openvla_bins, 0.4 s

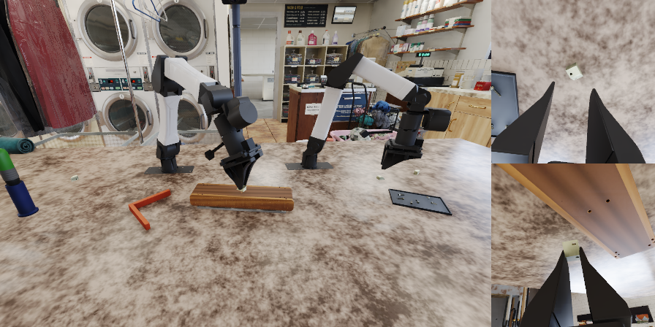R -13 61 634, 41 91 11, 54 -34 77, 15. L 515 3 823, 2 91 41, 45 -38 81, 40. Camera 1167, -1 -91 -41

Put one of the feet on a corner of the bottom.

193 118 147 127 77 106 17 128 128 128 128 128 128 136
